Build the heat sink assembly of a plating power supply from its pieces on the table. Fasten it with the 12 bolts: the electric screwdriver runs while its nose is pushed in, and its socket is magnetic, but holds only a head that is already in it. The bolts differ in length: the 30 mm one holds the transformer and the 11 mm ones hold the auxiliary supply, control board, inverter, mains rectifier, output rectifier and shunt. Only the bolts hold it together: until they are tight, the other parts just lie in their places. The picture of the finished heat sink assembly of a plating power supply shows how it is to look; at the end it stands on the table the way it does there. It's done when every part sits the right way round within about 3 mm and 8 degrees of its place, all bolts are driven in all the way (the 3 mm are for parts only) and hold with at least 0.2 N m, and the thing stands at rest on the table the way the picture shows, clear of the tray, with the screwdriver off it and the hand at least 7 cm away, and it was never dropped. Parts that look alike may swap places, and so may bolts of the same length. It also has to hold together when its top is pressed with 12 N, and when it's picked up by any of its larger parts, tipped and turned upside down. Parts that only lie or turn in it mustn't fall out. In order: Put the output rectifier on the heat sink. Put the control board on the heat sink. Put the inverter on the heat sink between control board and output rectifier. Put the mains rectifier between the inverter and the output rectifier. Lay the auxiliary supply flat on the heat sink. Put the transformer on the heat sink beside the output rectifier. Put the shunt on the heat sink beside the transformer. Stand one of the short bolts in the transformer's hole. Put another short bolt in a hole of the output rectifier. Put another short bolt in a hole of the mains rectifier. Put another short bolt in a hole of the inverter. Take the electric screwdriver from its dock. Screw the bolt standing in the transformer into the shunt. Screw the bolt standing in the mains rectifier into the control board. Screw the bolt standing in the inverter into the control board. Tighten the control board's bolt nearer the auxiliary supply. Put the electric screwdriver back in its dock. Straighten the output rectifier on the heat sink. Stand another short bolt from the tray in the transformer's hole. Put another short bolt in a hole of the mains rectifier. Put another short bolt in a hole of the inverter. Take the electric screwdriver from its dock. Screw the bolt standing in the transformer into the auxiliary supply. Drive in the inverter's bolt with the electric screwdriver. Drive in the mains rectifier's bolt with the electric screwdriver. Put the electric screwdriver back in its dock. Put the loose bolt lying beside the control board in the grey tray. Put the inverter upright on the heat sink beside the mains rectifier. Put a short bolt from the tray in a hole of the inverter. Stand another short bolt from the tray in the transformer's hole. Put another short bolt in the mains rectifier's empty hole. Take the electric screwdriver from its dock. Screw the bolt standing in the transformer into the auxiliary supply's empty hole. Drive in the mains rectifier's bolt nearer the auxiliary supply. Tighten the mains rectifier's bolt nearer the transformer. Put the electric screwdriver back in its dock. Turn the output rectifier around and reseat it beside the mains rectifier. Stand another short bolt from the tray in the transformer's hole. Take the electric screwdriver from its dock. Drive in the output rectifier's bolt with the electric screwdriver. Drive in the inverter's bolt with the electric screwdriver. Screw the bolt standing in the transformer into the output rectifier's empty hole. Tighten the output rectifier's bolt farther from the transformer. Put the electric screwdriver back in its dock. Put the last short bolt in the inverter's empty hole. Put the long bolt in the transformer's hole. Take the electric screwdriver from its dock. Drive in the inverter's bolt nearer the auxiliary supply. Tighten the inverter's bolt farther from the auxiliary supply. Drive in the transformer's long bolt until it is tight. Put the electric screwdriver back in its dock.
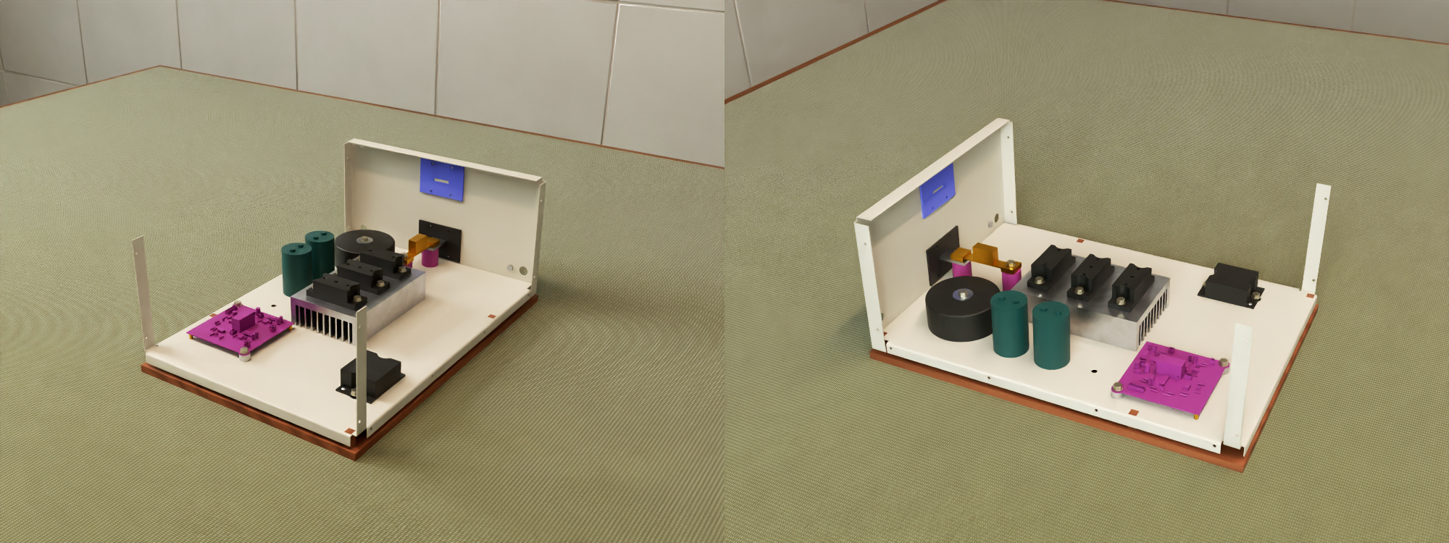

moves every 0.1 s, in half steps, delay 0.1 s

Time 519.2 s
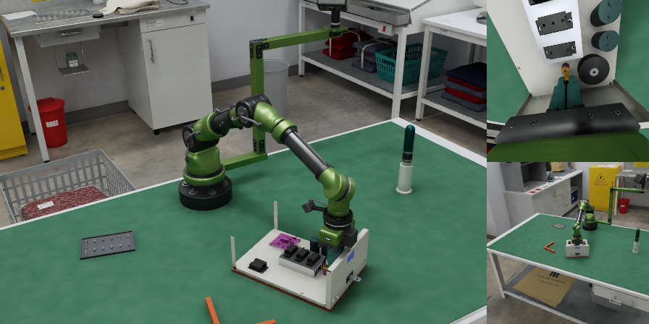C527 R548713523499600500558500582007e503630579

R500502500500500500500
R500500500500500500497
hold
hold
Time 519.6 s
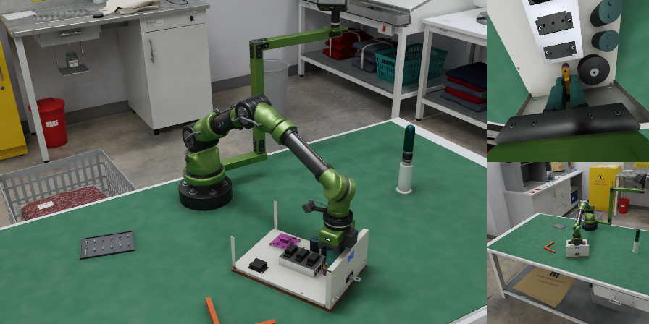C527 R548714523499600501558500582014e503631579

hold
R498494499
R498486499500500500497
R495476503
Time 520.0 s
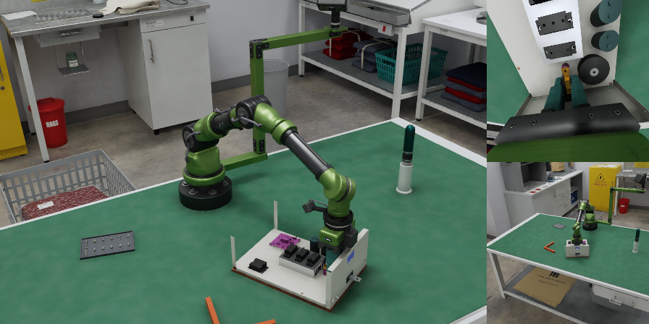C527 R548713523499600501558500582018e503631579

R492468506
R491470508500500500509
R492478506500500500525
R494490505
